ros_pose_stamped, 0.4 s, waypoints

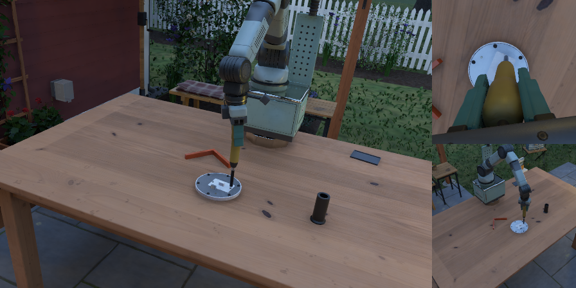R 500 9 204, -6 13 -99, 89 46 0, 35. Camera 1514 310 696, -84 -31 -44, -38 92 8
pose: {position: {x: 0.4996, y: 0.0088, z: 0.2044}, orientation: {x: -0.518, y: -0.852, z: -0.037, w: 0.059}}
gripper: {position: 0.0351}

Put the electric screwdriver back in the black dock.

pose: {position: {x: 0.4998, y: 0.0113, z: 0.2227}, orientation: {x: -0.515, y: -0.854, z: -0.037, w: 0.060}}
gripper: {position: 0.0003}
